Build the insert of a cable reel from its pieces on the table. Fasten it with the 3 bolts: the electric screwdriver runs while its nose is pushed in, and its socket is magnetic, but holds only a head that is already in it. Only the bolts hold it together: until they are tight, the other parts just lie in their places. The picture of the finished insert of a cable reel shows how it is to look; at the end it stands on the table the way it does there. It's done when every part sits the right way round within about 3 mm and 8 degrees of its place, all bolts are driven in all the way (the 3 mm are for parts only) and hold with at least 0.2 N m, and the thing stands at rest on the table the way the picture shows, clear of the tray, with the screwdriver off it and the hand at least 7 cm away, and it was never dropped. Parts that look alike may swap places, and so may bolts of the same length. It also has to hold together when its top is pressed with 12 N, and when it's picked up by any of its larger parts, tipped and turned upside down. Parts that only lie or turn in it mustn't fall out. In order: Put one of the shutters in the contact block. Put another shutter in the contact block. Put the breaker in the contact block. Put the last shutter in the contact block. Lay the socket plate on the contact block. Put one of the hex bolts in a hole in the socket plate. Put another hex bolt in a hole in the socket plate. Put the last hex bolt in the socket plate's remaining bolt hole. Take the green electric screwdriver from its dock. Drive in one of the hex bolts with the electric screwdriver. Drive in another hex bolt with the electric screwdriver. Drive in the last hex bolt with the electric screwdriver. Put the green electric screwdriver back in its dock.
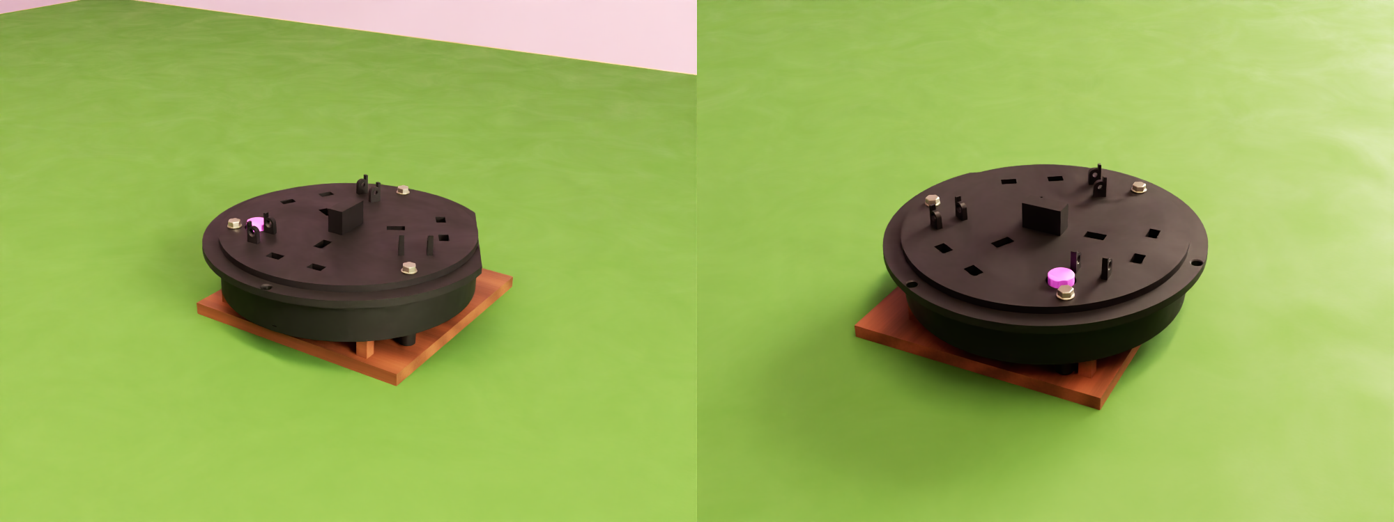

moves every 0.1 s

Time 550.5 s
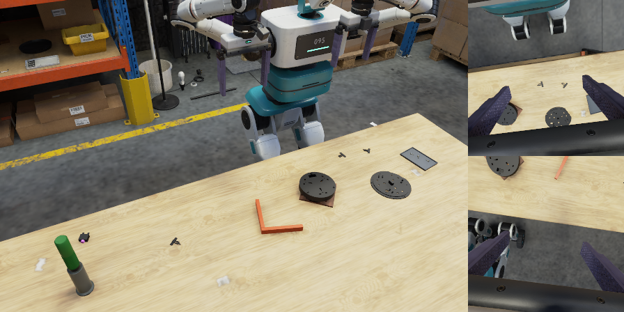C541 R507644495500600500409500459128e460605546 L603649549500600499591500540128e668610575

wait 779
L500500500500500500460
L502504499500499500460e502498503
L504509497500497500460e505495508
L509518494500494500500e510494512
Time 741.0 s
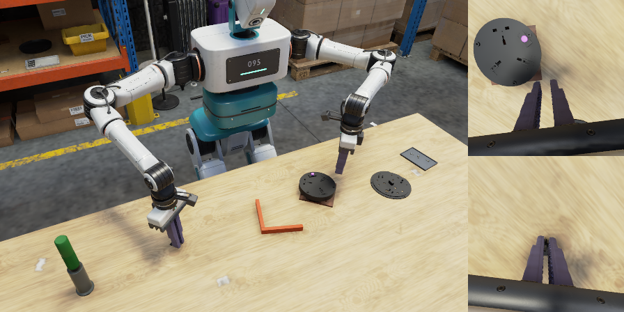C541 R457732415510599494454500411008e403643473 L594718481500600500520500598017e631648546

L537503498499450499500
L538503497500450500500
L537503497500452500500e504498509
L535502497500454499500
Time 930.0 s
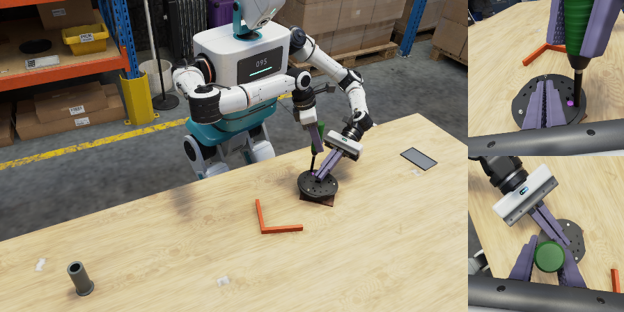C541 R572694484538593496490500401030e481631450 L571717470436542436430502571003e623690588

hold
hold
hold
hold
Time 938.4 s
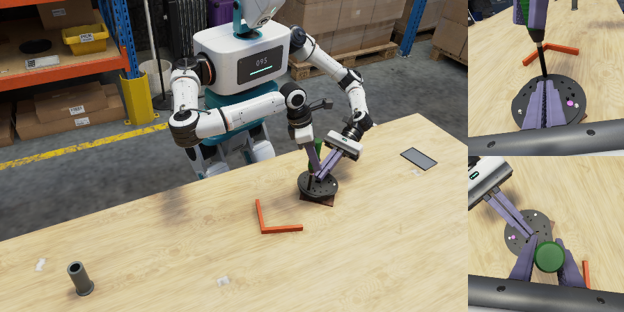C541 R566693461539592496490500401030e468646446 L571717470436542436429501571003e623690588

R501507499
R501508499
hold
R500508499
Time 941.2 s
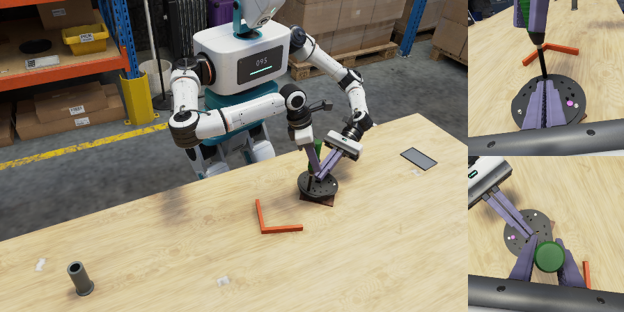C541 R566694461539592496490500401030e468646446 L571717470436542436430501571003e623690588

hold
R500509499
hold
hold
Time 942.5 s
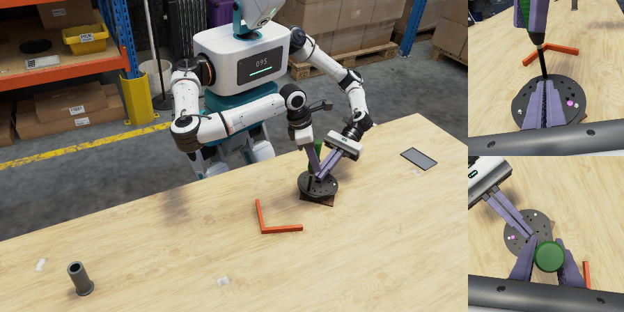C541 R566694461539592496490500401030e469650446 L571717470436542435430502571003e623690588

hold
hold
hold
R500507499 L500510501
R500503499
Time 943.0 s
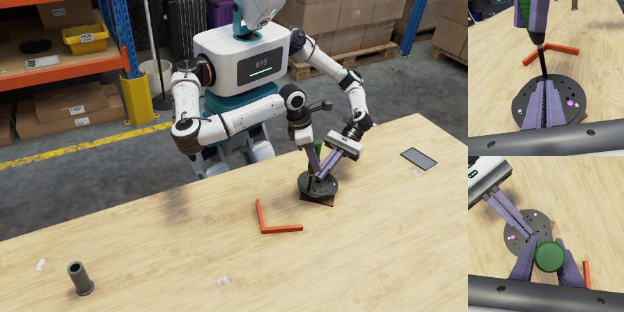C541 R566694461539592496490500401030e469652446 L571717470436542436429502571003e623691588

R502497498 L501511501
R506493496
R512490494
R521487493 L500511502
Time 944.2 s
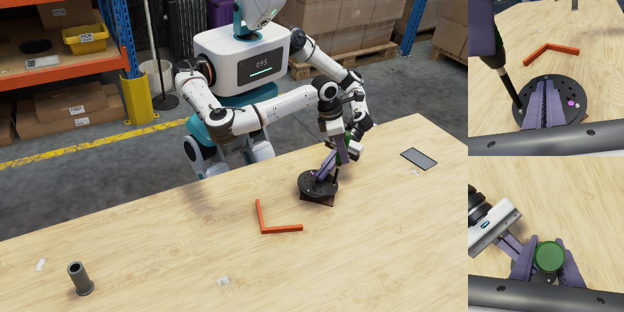C541 R588690466539592496490500401030e492648451 L571717470436542436430502571003e623691588

hold
hold
hold
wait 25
R500501499
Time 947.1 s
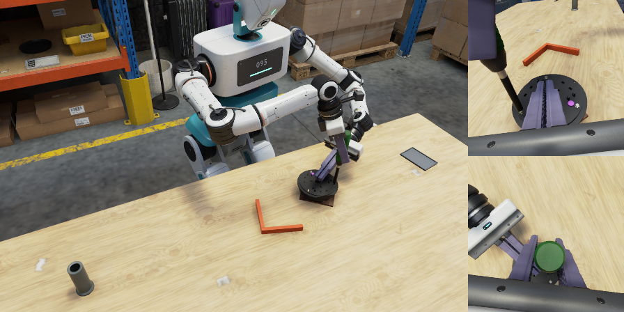C541 R589690467539592497490501401030e492648452 L571717470436542435429502571003e623691588

R500503499
R501506499
R501507499
R500507499
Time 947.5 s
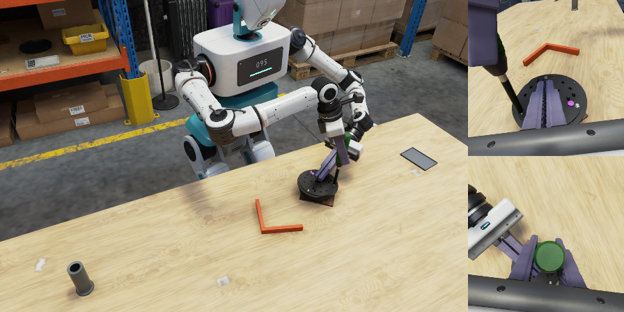C541 R589692467539592496490500401030e492649452 L571717470436542435429502571003e623691588

R500508499
R500508499
R500507499
R500507499
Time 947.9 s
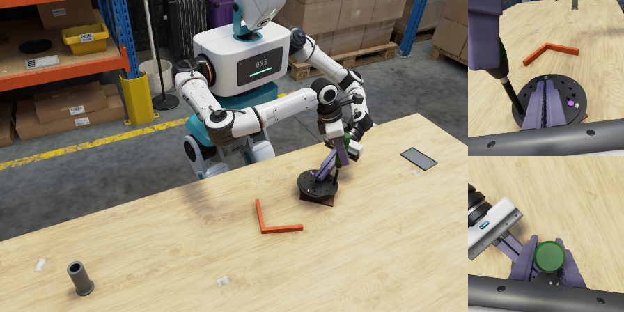C541 R589693467539592497490501401030e491649451 L571717470436542435429502571003e623691588

R500508499
R500508499
R500508499
R500509499
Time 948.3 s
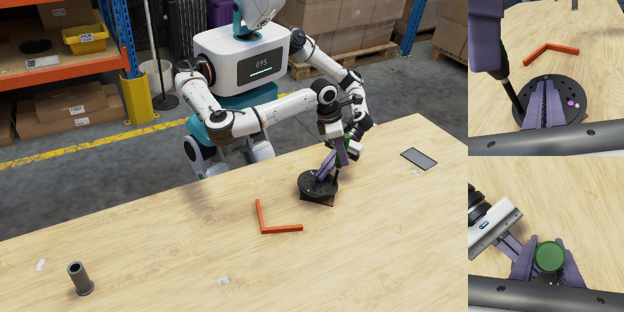C541 R589693467539592496490500401030e491650451 L571717470436542435429502571003e623691588

hold
R500509498
hold
hold
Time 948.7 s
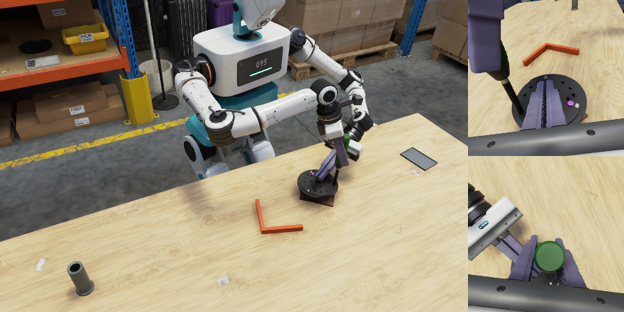C541 R589694467539592497490501400030e491650451 L571717470436542435429502571003e623691588

R500509499
R500510499
hold
hold
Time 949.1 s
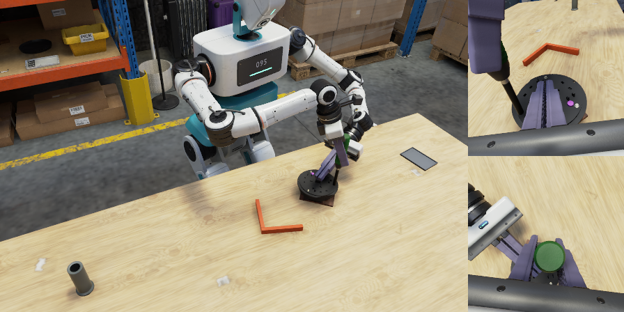C541 R589694467540592496490500400030e491650451 L571717470436542435429502571003e623691588

hold
hold
hold
hold
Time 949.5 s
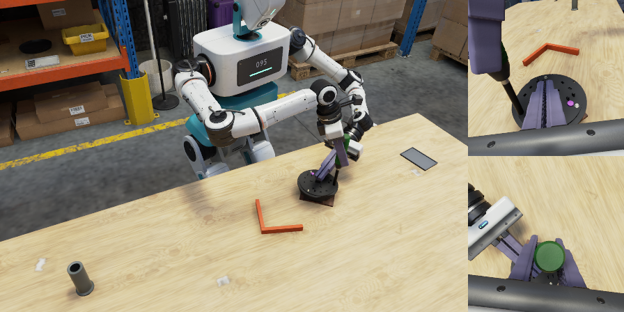C541 R589694467539592496490500400030e491650451 L571717470436542435429502571003e623691588

hold
hold
R500510498
hold
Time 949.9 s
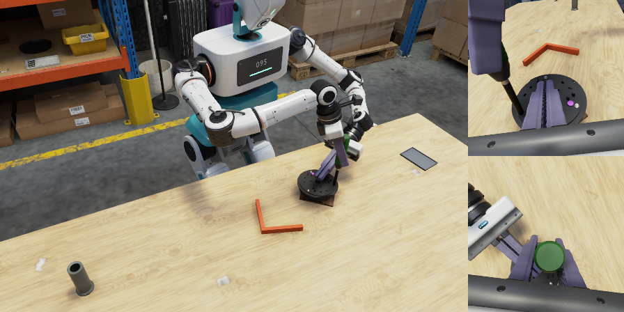C541 R589694467540592497490501400030e491650451 L571717470436542435429502571003e623691588

hold
hold
hold
hold
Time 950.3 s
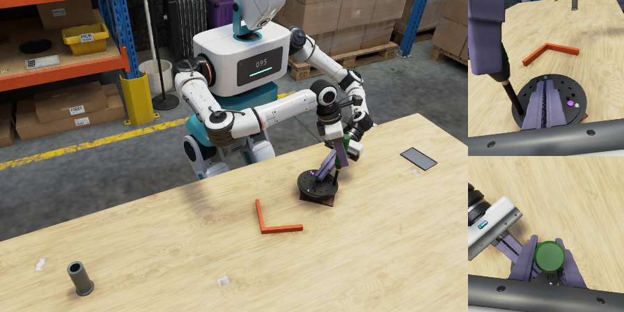C541 R589694467540592497490501400030e491650451 L571717470436542435429502571003e623691588

hold
hold
R500510499
hold
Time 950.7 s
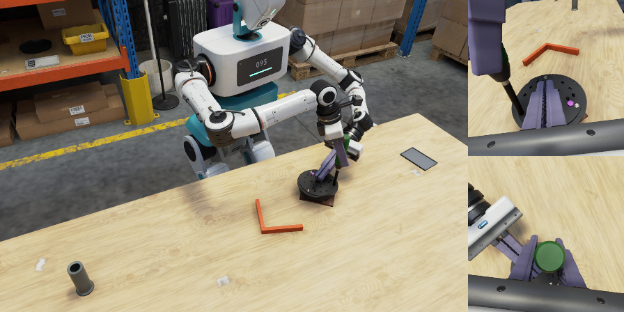C541 R589694467540592496490501401030e491650451 L571717470436542435429502571003e623691588

hold
hold
hold
hold
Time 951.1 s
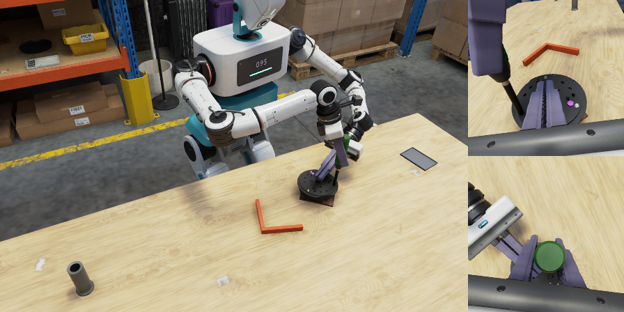C541 R589694467540592497490500400030e491650451 L571717470436542435429502571003e623691588

R500510498
hold
hold
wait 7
Re497488499
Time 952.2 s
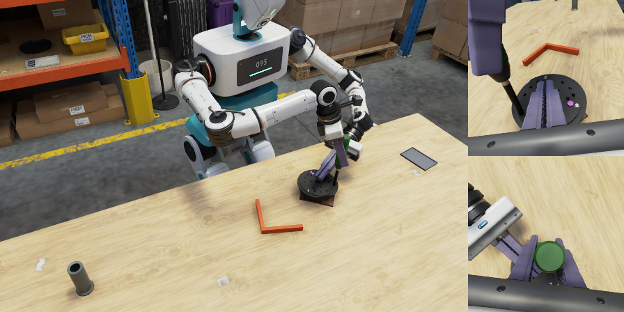C541 R589694467539592497490501400030e491650451 L571717470436542436429502571003e623691588

hold
hold
hold
hold
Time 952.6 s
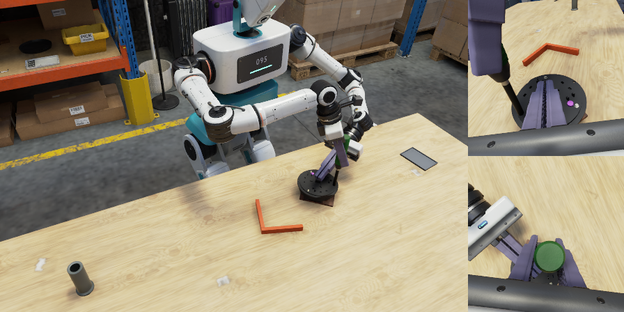C541 R589694467539592497490501400030e491646451 L571717470436542436430502571003e622689588

hold
hold
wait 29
R500509499
R500507499
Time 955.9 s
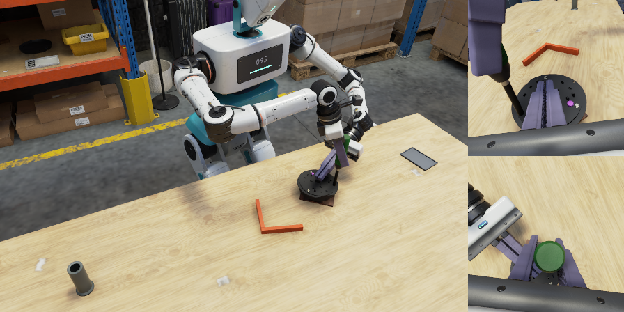C541 R589694467539592496490500401030e491646451 L571717470436542436430502571003e622689588

R500503498
R499497495500501501500
R496492490500503501500
R488487480501506502500
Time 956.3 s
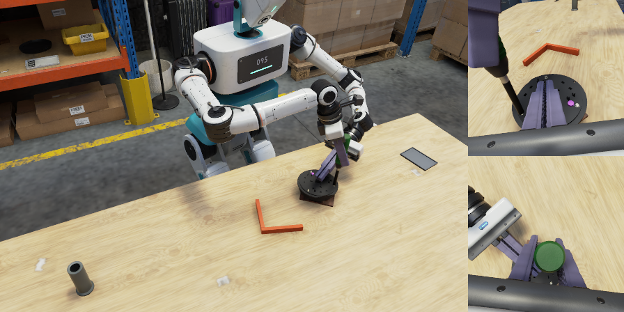C541 R588692465539592497487502401030e490646451 L571717470436542436430501571003e622689588

R478482470500509504500
R472484469502511504500
R466487466503513503500
R461490465503514503500
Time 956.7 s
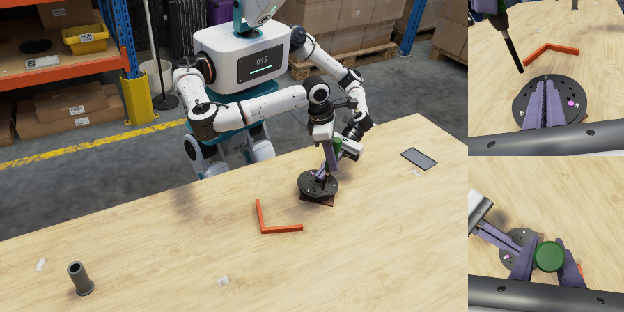C541 R574685451534594493470504405030e481642448 L571717470436542436430501571003e622689588

R459491466502515504500
R458491467502515504500
R457491469502514504500
R457492470502514503500
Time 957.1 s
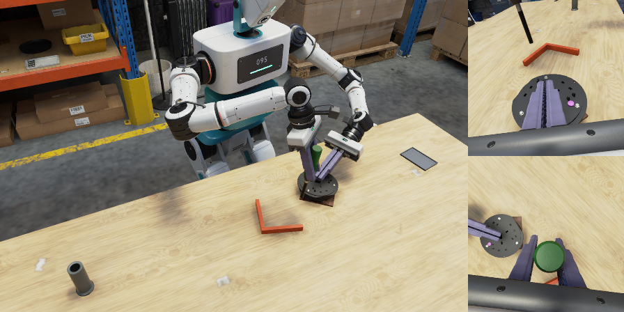C541 R555681437527596490449505414030e467640446 L571717470436542436430501571003e622689588

R457493471502515503500
R457493472502515503500
R457493473501514503500
R456494473501514503500
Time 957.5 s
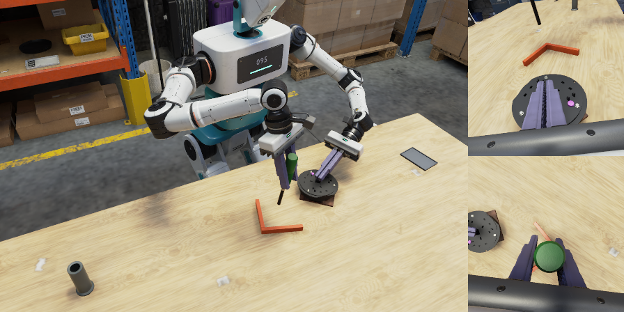C541 R535678425521597486431505427030e453639446 L571717470436542436430501571003e622689588

R454494473501515503500
R453494474500515503500
R453494475500515503500
R454493476500515502500
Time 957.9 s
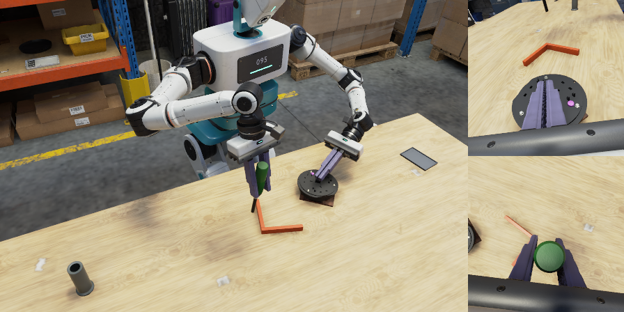C541 R514676414514598483416503445030e441639448 L571717470436542436430501571003e622689588

R454494477500515502500
R454495477500514503500
R453496477499514502500
R452497477499515502500
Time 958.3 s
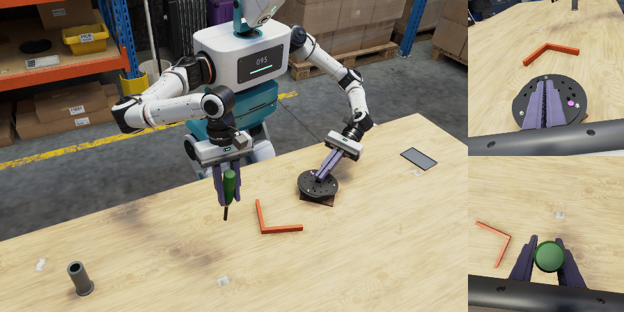C541 R493674404508598480406500465030e431639452 L571717470436542436430501571003e622689588

R451497477499515502500
R451497478499515502500e480498510
R451496479498515502500
R450496479498515501500
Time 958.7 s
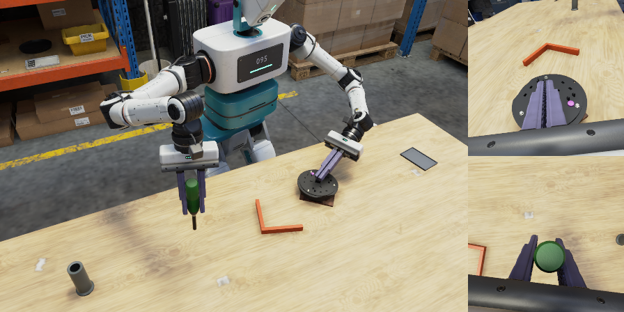C541 R471672395501597477401498487030e422639456 L571717470436542436429501571003e622689588

R450497479498515501500
R451496480497514502500
R452495482497514502500
R451496483497515501500
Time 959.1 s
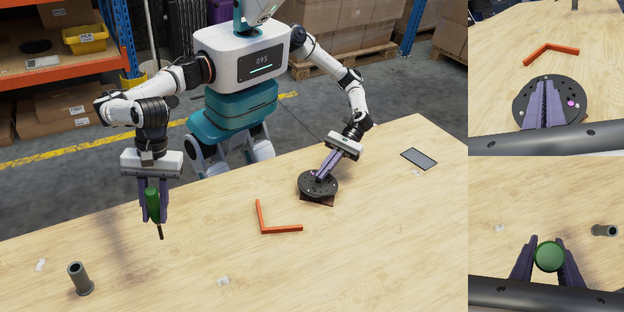C541 R452671388495597475400496506030e416639460 L571717470436542436429501571003e622689588

R450498483497515501500 L500510502
R450497484496514501500
R449497485496514501500
R449498487496514501500
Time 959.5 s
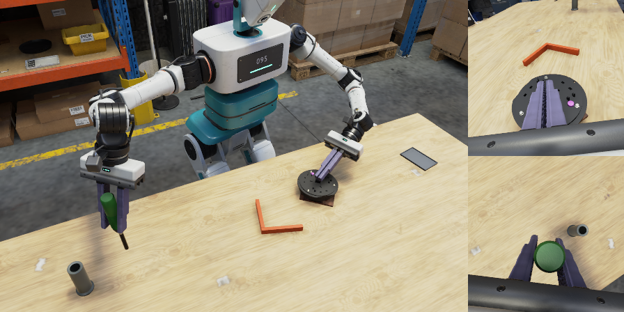C541 R426670381487595472405497531030e413640462 L571717470436542436429501571003e622689588

R449500489496515501500
R449501490495515501500
R451504492495514500500
R455509494495512500500
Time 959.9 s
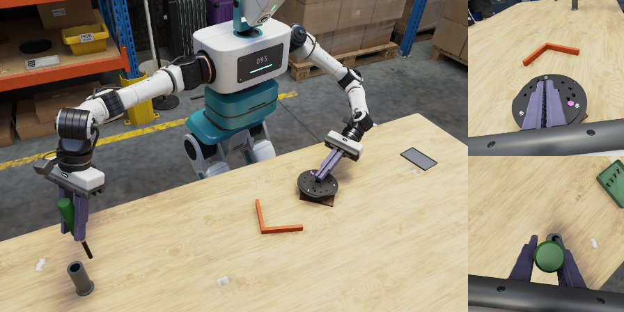C541 R404671377481593469414499551030e409641465 L571717470436542436429501571003e622689588

R464514496496510501500
R476521498498506501500
R487528499499503500500
R495533500
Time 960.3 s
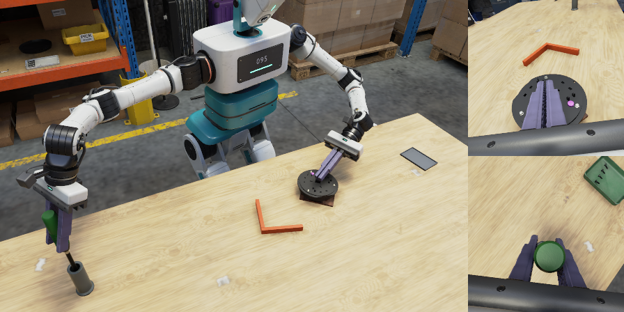C541 R394682377478592468419500558030e405643469 L571717470436542436430501571003e622689588

R499534501
R502531501500500500500
R502526500
R501518500
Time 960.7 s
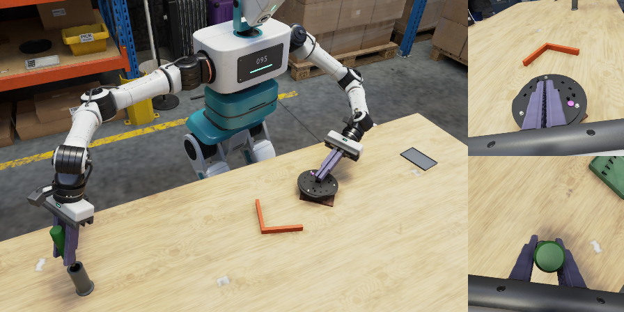C541 R394695377477592468419501558030e402644472 L571717470436542436430501571003e622689588

R501510500
R501504500
hold
hold
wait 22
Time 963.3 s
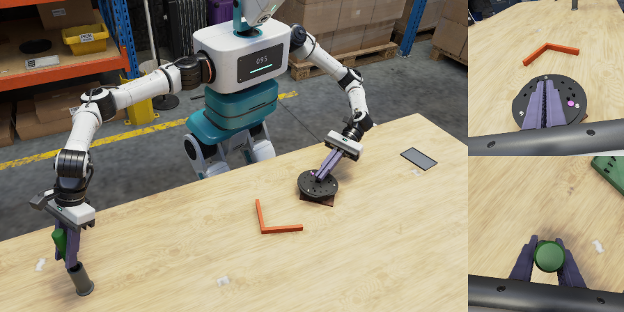C541 R394697377478592468419501558030e402645473 L571717470436542436430501571003e622689588

R500502500
R500505500
R500507500
R501509500
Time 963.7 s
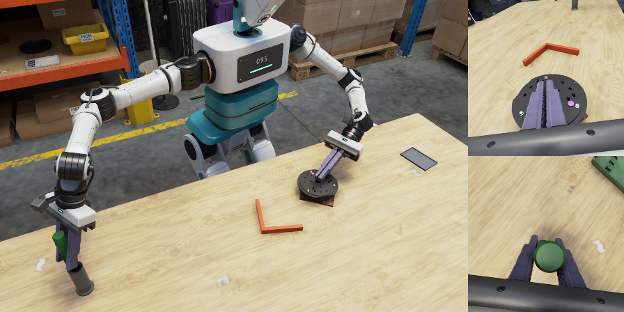C541 R394699377478592468419501558030e401645473 L571717470436542436430501571003e622689588

R501509501
R501508501
R500506501
R500503501
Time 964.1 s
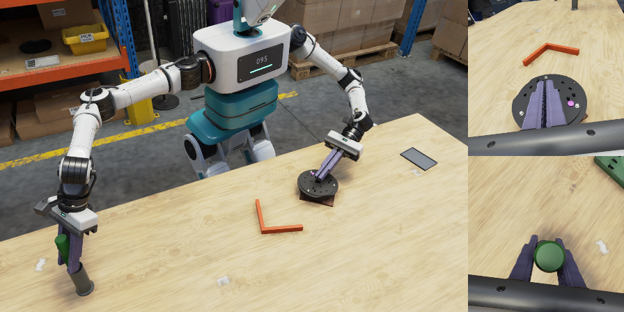C541 R394702377478592467419501558030e401645474 L571717470436542436430501571003e622689588

hold
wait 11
R500502502501500500520
hold
hold
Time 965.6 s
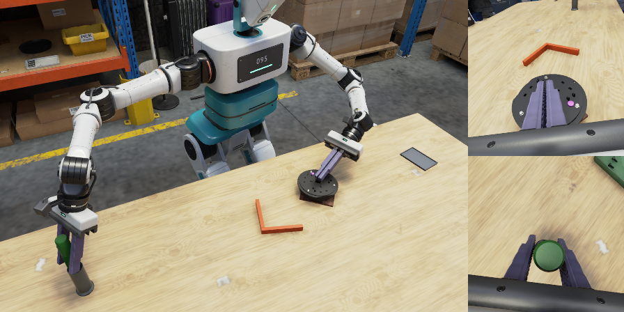C541 R394703378478592467419501558048e401645474 L571717470436542436430501571003e622689588

hold
R501500500
R502496501 L500507502
R503490503 L500503503
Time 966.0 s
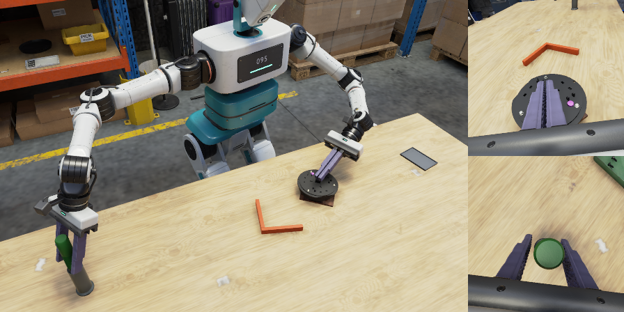C541 R395702378478592468419501558050e401645474 L571717470436542436430501571003e622689588

R504480506 L502495505
R506471508 L506485507501500499540
R507463509 L512474512500500499540
R506460509 L517470518500500500540
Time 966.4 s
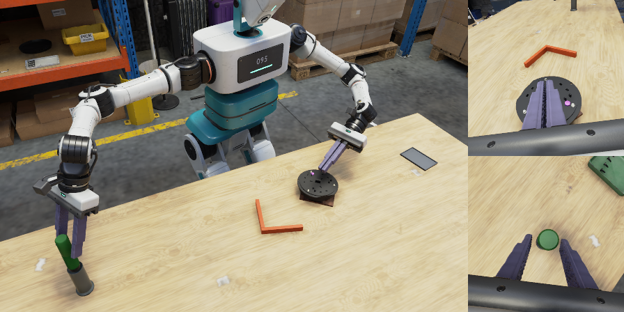C541 R397688382478592467419501558050e400644475 L575709475437544436429501571008e625685591

R504460508 L521466522500500500540
R503464506 L523463525500501500531
R502475504 L523466525
R502486502 L521472521
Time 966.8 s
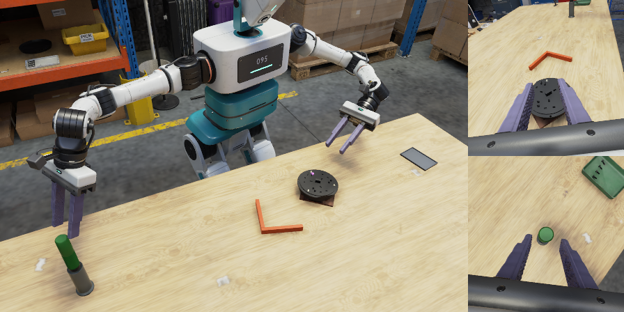C541 R399674384478592468419501558050e401643473 L585694485437544436430501571043e629676602

R501494500 L515480514
L509488508
L504494503
hold
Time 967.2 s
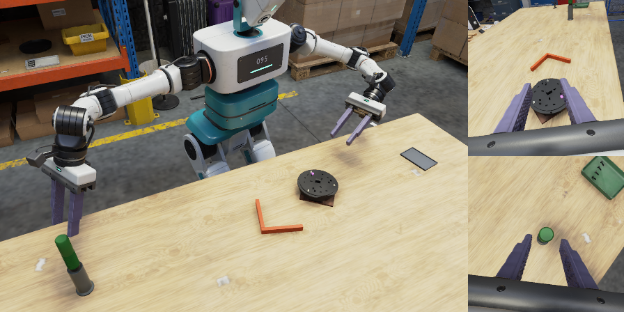C541 R399673384478592468419501558050e402643473 L588689488436544437430501571050e630672605

hold
hold
hold
hold
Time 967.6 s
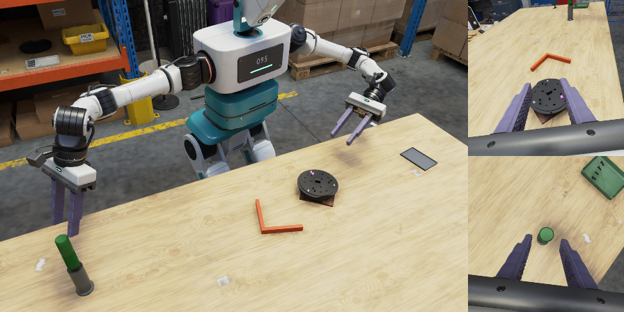C541 R399673384478592468419501558050e402643473 L588689488436544437430501571050e630672605

hold
hold
hold
hold
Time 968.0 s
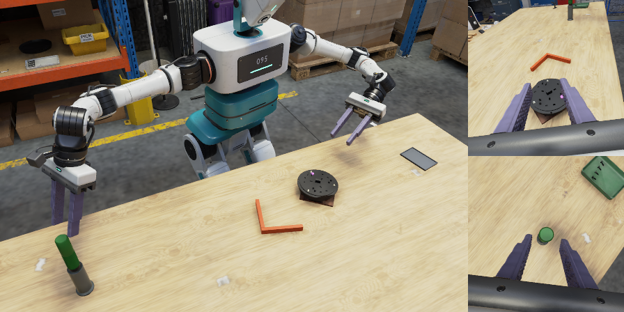C541 R399673384478592468419501558050e402643473 L588689488436544437430501571050e630673605

done
